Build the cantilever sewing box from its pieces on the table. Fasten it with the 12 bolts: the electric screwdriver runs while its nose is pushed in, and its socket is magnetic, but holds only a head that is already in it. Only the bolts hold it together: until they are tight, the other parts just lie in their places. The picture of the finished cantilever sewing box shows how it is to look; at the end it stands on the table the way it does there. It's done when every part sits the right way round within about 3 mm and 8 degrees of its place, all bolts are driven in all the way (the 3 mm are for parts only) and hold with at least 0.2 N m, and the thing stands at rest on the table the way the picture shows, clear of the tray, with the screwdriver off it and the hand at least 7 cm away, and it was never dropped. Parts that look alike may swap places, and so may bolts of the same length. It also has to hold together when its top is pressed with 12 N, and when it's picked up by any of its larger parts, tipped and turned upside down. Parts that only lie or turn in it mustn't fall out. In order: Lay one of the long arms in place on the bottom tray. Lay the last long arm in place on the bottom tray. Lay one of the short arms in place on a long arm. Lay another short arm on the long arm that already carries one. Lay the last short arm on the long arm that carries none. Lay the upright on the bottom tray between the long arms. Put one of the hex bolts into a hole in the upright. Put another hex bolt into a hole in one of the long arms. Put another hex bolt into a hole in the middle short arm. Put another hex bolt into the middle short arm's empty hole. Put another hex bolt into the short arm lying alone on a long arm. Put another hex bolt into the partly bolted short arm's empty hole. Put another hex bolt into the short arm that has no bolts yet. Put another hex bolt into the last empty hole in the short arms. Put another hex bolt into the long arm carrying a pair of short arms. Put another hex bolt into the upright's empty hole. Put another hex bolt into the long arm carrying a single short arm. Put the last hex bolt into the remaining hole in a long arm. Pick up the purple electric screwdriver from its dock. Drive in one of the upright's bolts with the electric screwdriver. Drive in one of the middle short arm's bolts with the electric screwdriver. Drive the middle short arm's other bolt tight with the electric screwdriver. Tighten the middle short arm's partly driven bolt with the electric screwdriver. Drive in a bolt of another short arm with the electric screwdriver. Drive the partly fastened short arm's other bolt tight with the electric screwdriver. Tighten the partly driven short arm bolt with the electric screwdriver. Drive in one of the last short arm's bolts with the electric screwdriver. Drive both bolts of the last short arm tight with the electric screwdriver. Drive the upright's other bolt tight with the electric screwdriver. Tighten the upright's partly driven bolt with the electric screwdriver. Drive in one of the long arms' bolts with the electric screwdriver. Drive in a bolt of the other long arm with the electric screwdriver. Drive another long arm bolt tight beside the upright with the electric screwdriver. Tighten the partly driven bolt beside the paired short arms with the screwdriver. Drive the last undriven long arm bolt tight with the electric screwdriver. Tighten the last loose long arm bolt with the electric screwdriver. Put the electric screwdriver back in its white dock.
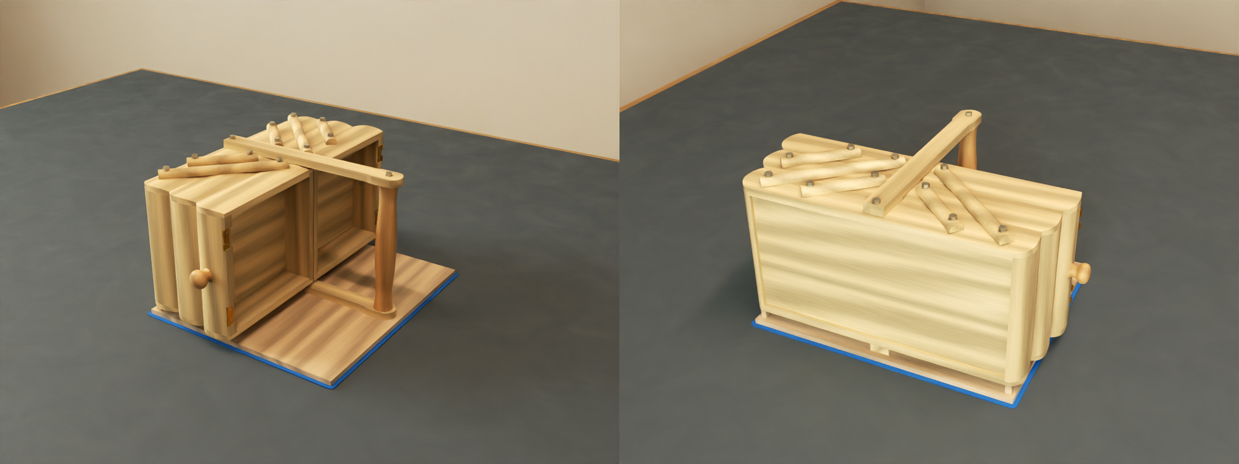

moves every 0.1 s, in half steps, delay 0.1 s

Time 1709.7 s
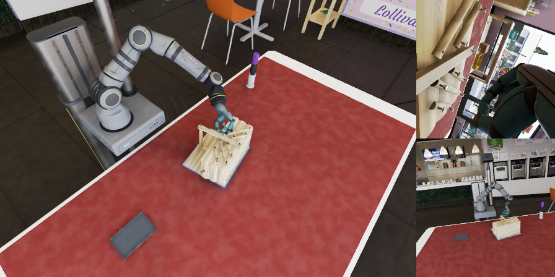C552 R519683399462551423590501456000t515535589i516545591m505537558e445623465

R467496432519528488500
R466498428519528488500
R464500426520530486500
R461500423520530486500
R459500420520532484500
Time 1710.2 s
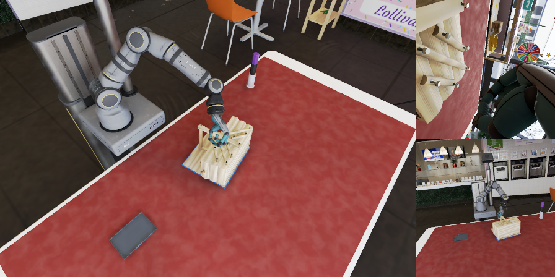C552 R512683384452565442578502438000t515535589i516545591m505537558e446619456

R458502418519532482500
R456504418519534480500
R452506415517534479500
R454508415517534479500
R458508418515532479500
